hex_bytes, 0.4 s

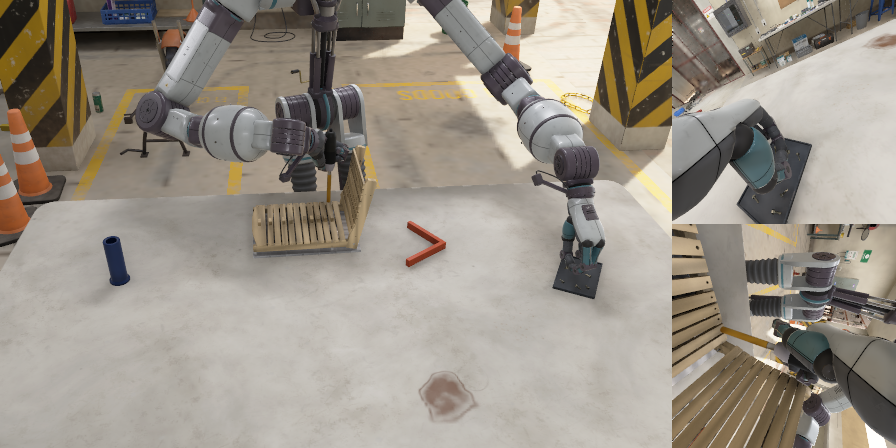R 51 809 1557, 88 46 10, -18 11 98, 0, tips 84 118 98, 32 61 102, 7 50 88. L 564 930 1243, -10 99 -8, -30 5 95, 0, tips 24 -50 133, 28 -66 136, 9 -54 84. Base. Camera 966, 0 54 84, 100 0 0

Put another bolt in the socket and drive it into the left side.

8098586B18B05B272EFFF8008008007FF7F17FE800800800B5896A7E66F49A68C4FF5800800800800800800800800800800800800
